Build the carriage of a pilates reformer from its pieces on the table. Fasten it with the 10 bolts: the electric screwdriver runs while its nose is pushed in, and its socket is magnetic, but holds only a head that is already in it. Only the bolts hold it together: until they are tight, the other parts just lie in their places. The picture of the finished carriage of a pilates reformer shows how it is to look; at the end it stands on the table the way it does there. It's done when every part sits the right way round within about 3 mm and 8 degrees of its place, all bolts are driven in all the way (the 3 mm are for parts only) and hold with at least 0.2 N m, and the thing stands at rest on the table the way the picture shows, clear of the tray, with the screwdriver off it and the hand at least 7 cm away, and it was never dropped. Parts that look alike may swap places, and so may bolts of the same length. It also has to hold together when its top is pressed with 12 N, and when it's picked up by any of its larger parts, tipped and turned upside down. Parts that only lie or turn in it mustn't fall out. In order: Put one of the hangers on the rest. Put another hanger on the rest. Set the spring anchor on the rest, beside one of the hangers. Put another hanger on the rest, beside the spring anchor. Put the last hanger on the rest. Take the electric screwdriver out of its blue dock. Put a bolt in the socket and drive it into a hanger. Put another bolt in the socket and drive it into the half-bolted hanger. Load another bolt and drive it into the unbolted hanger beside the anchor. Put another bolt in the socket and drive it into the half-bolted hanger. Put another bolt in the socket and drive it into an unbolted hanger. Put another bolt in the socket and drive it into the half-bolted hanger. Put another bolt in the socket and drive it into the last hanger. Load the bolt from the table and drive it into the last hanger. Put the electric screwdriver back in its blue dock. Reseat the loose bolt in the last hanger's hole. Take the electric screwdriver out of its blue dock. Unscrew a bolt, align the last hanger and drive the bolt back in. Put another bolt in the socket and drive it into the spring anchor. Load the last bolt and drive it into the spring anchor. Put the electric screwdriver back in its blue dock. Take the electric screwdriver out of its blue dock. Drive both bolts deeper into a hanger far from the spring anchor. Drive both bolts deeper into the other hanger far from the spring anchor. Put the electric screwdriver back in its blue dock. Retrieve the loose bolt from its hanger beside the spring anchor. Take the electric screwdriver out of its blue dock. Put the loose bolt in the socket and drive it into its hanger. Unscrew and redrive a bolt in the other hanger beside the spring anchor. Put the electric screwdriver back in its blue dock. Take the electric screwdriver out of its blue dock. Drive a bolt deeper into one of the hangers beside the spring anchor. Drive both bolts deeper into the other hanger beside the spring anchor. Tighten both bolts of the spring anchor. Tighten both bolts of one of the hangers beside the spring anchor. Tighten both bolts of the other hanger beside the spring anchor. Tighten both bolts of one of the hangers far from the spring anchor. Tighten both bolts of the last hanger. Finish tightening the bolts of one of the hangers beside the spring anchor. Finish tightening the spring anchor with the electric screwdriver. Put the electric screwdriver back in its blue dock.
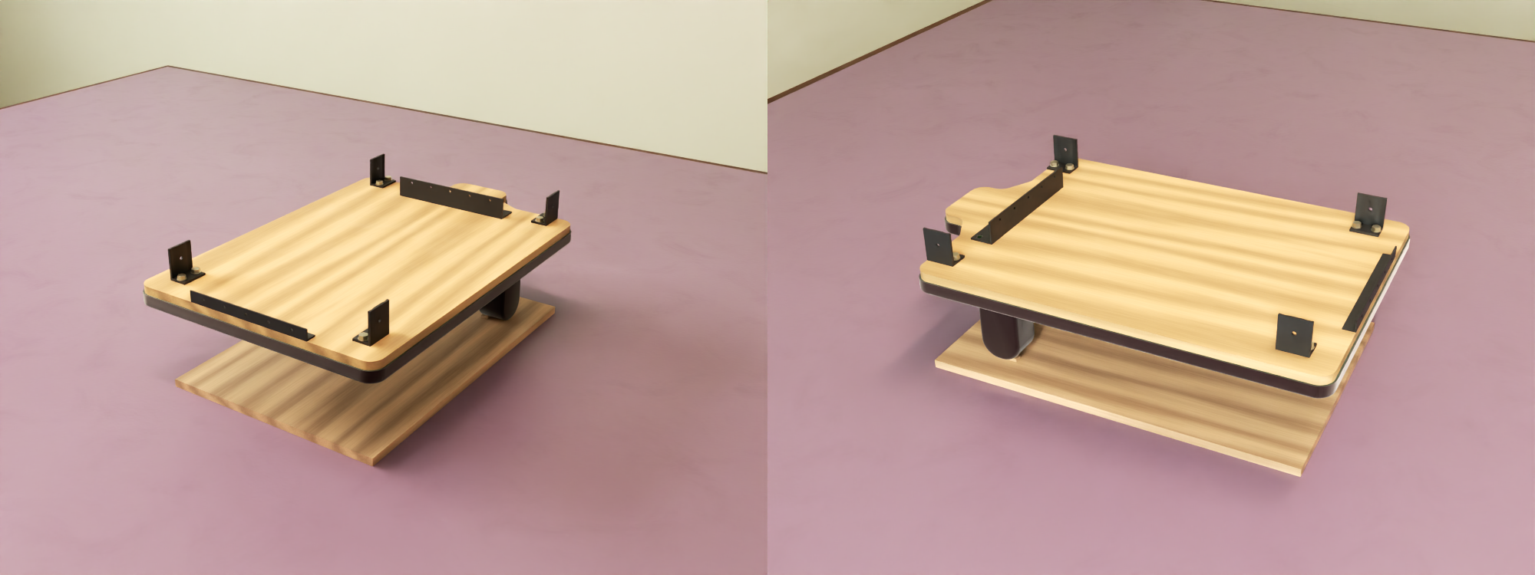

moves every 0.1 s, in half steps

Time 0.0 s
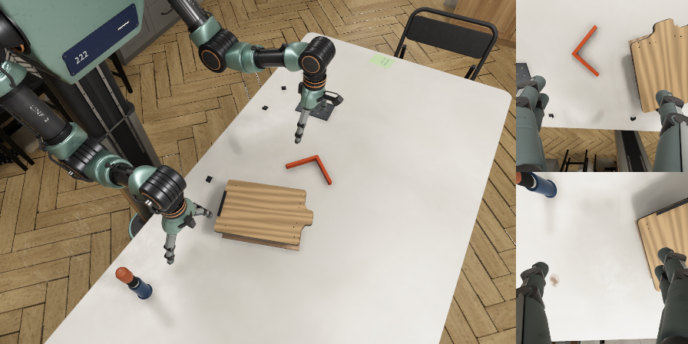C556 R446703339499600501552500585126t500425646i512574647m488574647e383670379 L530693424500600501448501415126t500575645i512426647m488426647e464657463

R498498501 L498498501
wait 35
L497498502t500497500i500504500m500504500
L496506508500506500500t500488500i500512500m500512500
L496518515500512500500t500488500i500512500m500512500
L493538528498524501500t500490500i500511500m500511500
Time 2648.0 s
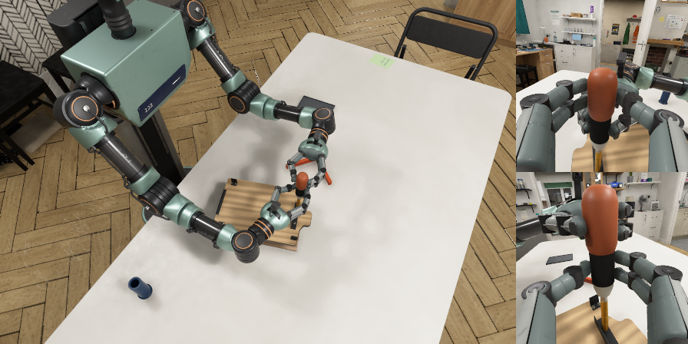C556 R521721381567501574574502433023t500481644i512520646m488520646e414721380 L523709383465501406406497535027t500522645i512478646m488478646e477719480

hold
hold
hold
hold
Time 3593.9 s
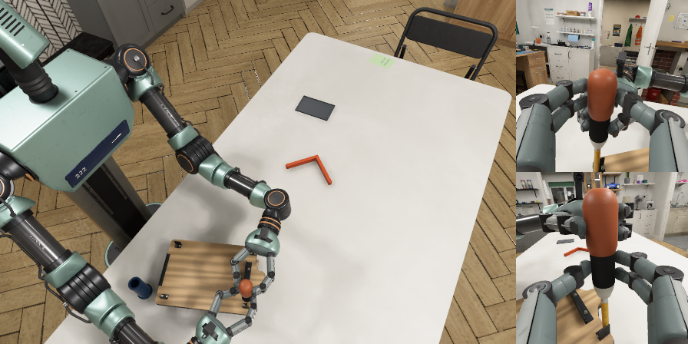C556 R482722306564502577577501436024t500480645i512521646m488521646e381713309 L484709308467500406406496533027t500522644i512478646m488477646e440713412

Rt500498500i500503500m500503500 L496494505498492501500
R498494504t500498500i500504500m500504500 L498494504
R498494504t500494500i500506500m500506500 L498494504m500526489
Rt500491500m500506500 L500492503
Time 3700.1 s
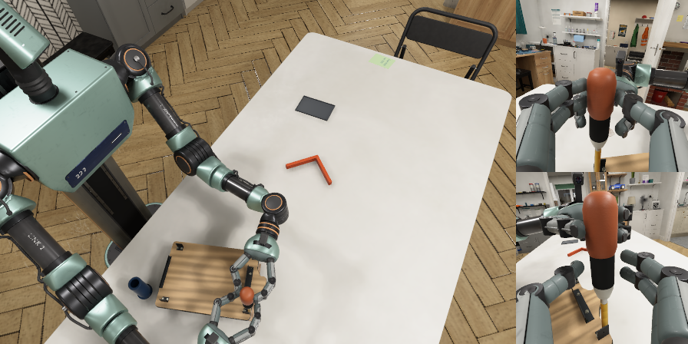C556 R483721301562502579579502438043t500470645i512530647m488529647e386705305 L485709304470501405405496530028t500521644i512477646m488477646e439712410

R495490504 L498486504
R495492504499502498500 L498490504499502498500
R495492504500504500500 L498492504500506500500
R497492502500508500500 L500492503500508500500t500470485
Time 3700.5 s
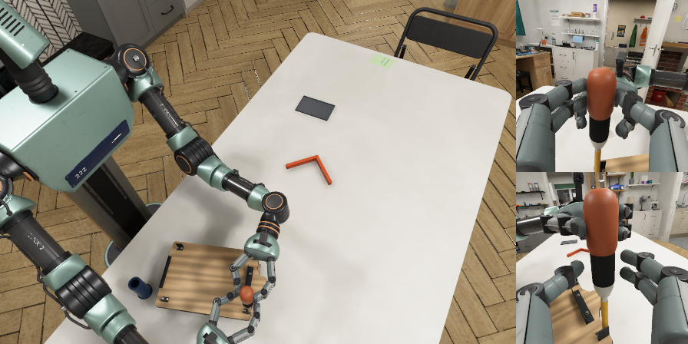C556 R483719301562502578578502438043t500469646i512530647m488529647e385706306 L485707304469500405405496531028t500521644i512477646m488477646e441711409

R498492504500508500500 L500492503500508500500
R496494505500506500500 L498492501500506500500
hold
L498496504
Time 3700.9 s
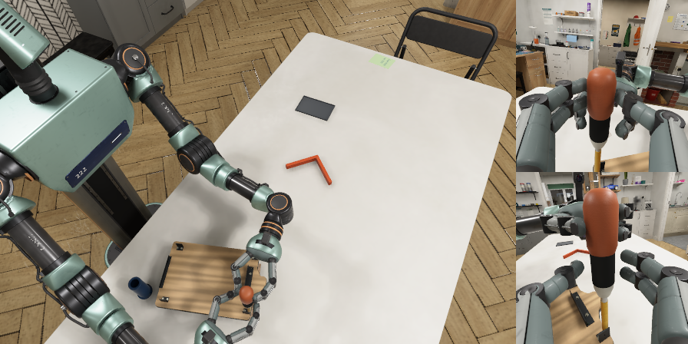C556 R482719302566502575575502434043t500469646i512530647m488529647e382710307 L485707304464500407407496536028t500521644i512477646m488477646e443708408

hold
hold
hold
R497496502
hold
hold
hold
hold
hold
hold
hold
hold
hold
hold
hold
hold
Lm500527489
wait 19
Lt500470486
hold
hold
Li500526489
hold
hold
hold
hold
hold
hold
hold
hold
hold
hold
hold
hold
R498496504t500497500i500503500m500503500
R498490504t500493500i500506500m500506500 L498490504
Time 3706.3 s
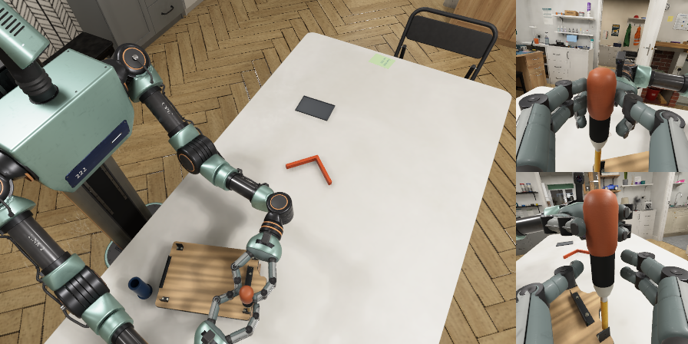C556 R482718301566502575575502434046t500468646i512531647m488531647e382710307 L485707304465501406407496535028t500522644i512477646m488477646e443708409

R498482504t500494500m500506500 L498482504
R500474513 L498472514
R500470527502502499500 L499468526499500498500
R504472552 L502472550
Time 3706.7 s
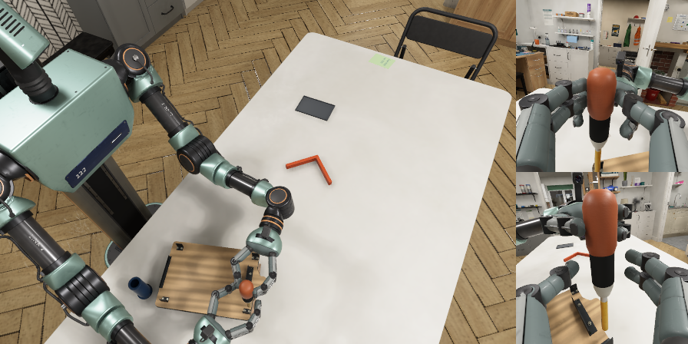C556 R483714305566501575575502434055t500463646i512535647m488535647e381712308 L485702307465501406406497535028t500522644i512477646m488477646e443710410

R506478572502500499500 L506478572499502498500
R509488586502500499500 L508486588499502498500
R509496593502500496500 L507492594
R510500597 L507500597500500497500
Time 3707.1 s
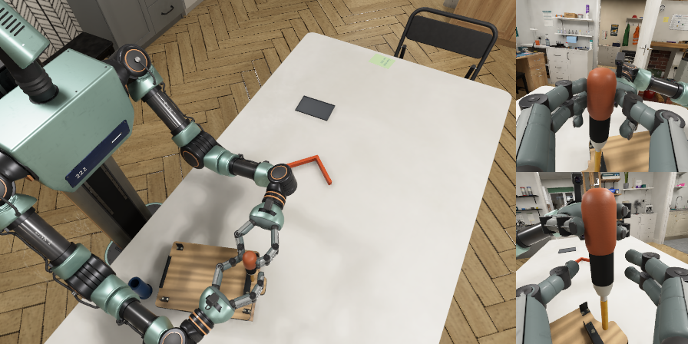C556 R485712322566499575575502434055t500463646i512535647m488536647e379720319 L487700325464501407407498536027t500522644i512477646m488477646e442717419

R510500594500500497500 L506502592
R508504581500500497500 L504504579500502497500
R504506562 L504504562499502498500
R501506539 L503504538
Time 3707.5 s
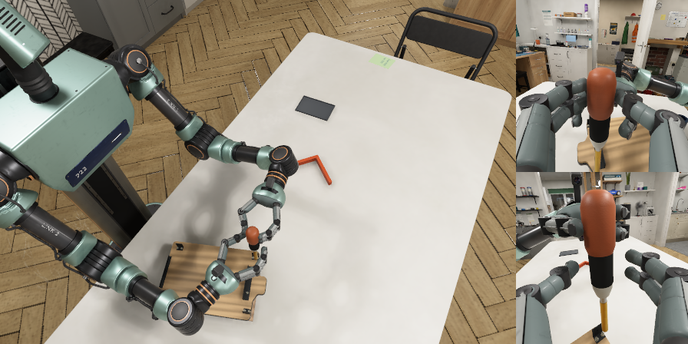C556 R487713337567498575575501433055t500463646i512535647m488536647e379725331 L489701340464502407407499536027t500522644i512477646m488477646e443722431

R501506522 L500506520
R499502508 L498502507
hold
Li500527489
hold
R498498501
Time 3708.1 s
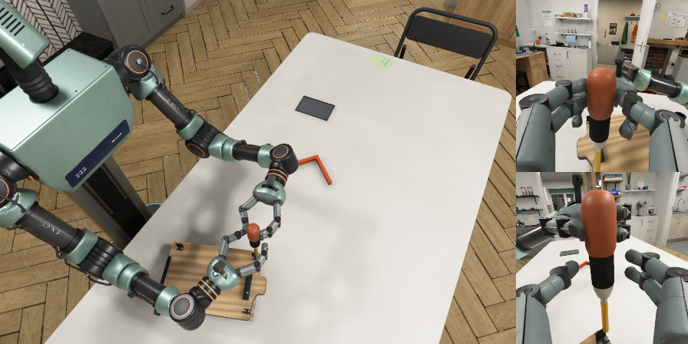C556 R487714339566498575575501434055t500463646i512535647m488536647e379725333 L489702342464502407407499536027t500522644i512477646m488477646e443722434

hold
hold
hold
hold
hold
hold
Lt500471486
hold
hold
hold
hold
hold
Lm500527488
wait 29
Lt500471487
hold
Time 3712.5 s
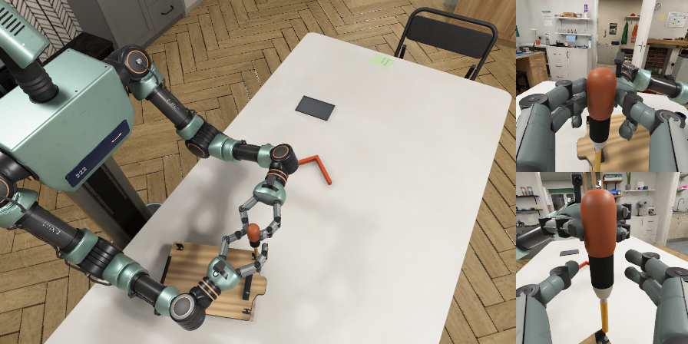C556 R487714339566498575575501434055t500463646i512535647m488536647e379725333 L489702342464502407407499536027t500522644i512477646m488477646e443722434

hold
hold
R498500501t500505500i500495500m500495500 L497500500t500470486
R498508501 L499506498m500526489
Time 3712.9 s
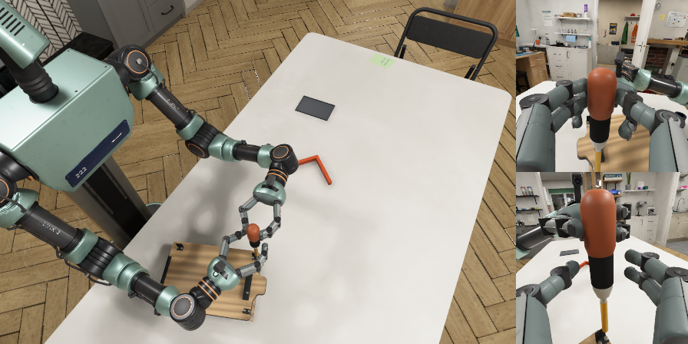C556 R487715339566498575575501434051t500465646i512534647m488534647e379725333 L489703341464502407407499536028t500522644i512477646m488478646e443722434

R498516501t500505500i500495500m500495500 L500512497
R497520500t500506499i500496499m500496499 L500516500
R496516498498500501500t500501500i500499500m500499500 L498514501
L498508501
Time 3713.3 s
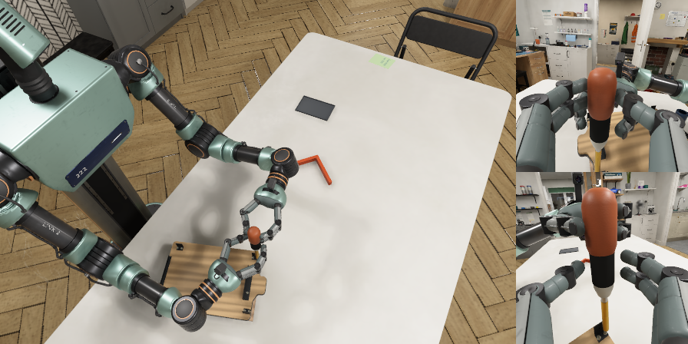C556 R487718339566499575575501434043t500470645i512530646m488530646e379725333 L489706341464502407407499536028t500522644i512477646m488478646e442723434

R497502502
hold
hold
R497496500
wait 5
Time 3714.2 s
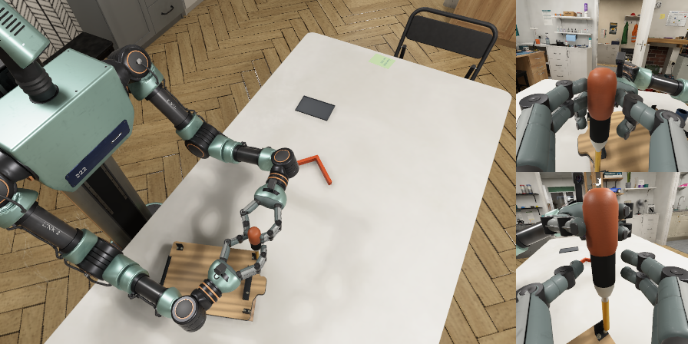C556 R487719339566499575575501434045t500469646i512530647m488531647e379726333 L489707341464502407407499536028t500522644i512477646m488478646e443723434

hold
hold
hold
hold
hold
hold
hold
hold
hold
hold
hold
hold
hold
hold
hold
hold
hold
hold
Li500527488
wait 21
R497498502
R497500502 L496498501
R497502502 L494500502
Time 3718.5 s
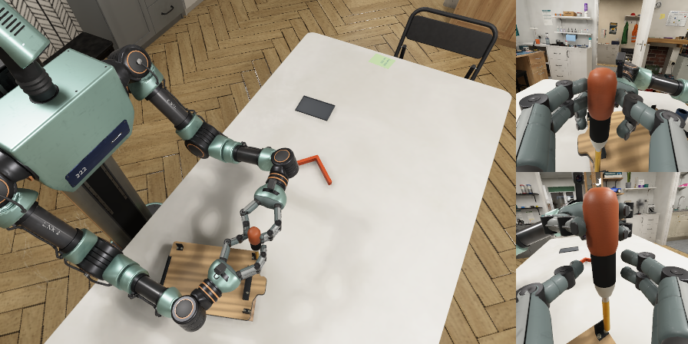C556 R487719339566499575575501434045t500469646i512530647m488531647e379726333 L489707341464502407407499536028t500522644i512478646m488478646e442723434

R497502502498500501500 L494502502
R498502504 L497502502
R500502503
R498502501 L498502501
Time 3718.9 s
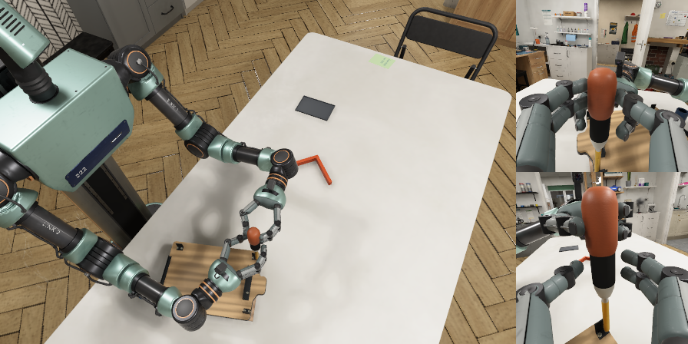C556 R487720339566500575575501434045t500469646i512530647m488531647e379726334 L489708341464502407407499536028t500522644i512478646m488478646e442723434

R497502500 L498502501
R497504500t500505500i500495500m500495500 L497502502
L497500502
R498500501t500505500i500495500m500495500
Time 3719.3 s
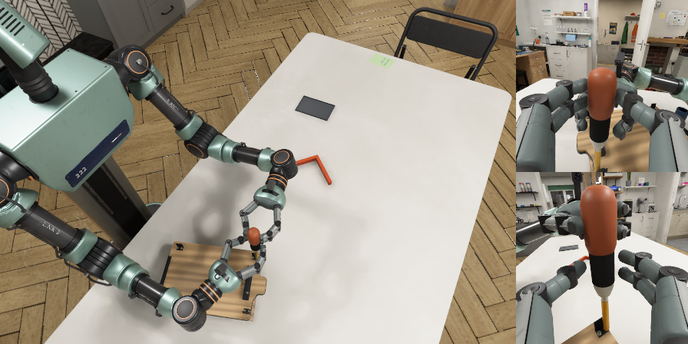C556 R487721339566500575575501434037t500473646i512527647m488527647e379726333 L489708342464501407407499536028t500522644i512478646m488478646e442723434

Rt500505500i500495500m500495500 L498500501
Rt500505500i500495500m500495500
Rt500505500i500495500m500495500
Rt500505500i500495500m500495500
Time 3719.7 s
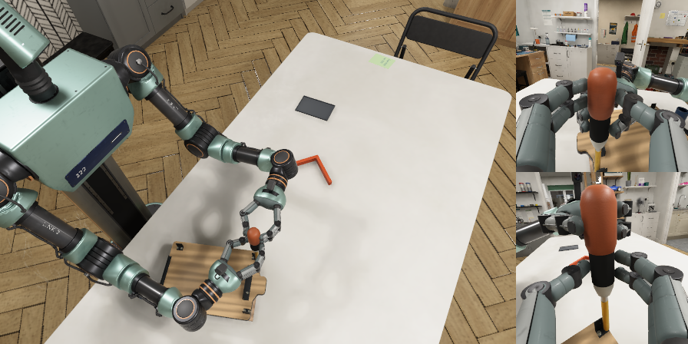C556 R487721339566500575575501434027t500478646i512522647m488522647e379726333 L489708342464501407407499536028t500522644i512478646m488478646e442723434

Rt500502499i500498499m500499499
Rt500515494i500488496m500489496
Rt500527487i500479492m500479492
Rt500533482i500473489m500474489
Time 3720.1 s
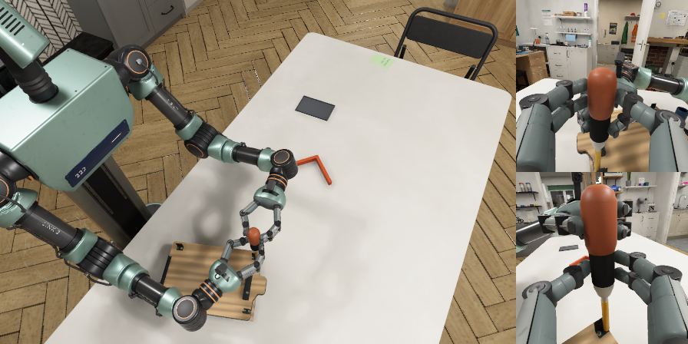C556 R487721339566500575575501434023t500480645i512520646m488520646e379726333 L489708342464501407407499536028t500522644i512478646m488478646e442723434

hold
Ri500474488m500474489 Li500526489
hold
hold
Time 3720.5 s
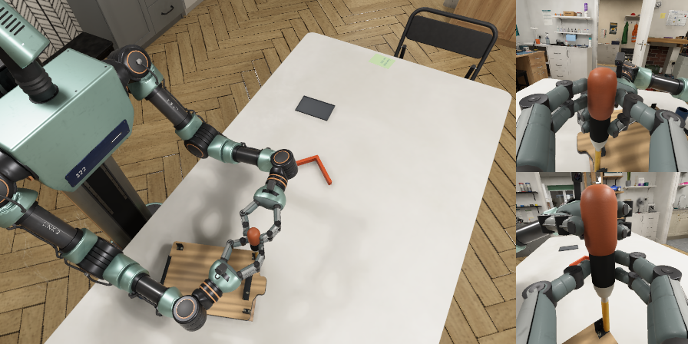C556 R487721339567500575575501433023t500481645i512520646m488520646e379726334 L489708341464501407407499536028t500522644i512478646m488478646e442723434

hold
hold
hold
L498500501
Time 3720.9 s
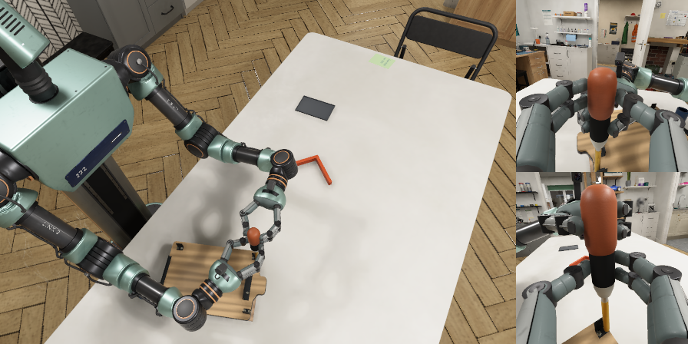C556 R487721339567500575575501433023t500481645i512520646m488520646e379726334 L489708341464501407407499536028t500522644i512478646m488478646e442723434

hold
hold
hold
hold
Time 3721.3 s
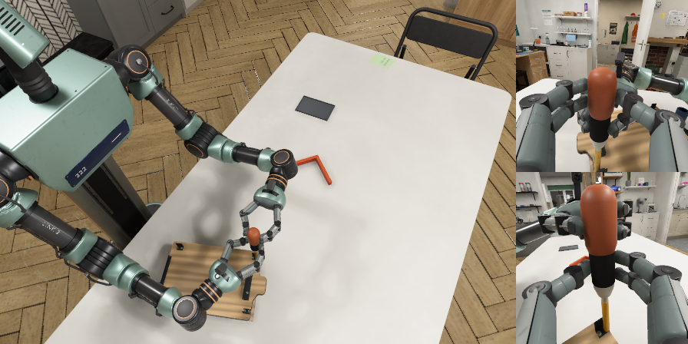C556 R487721339567500575575501433023t500481645i512520646m488520646e379726334 L489708341464501407407499536028t500522644i512478646m488478646e442723434

hold
hold
hold
hold
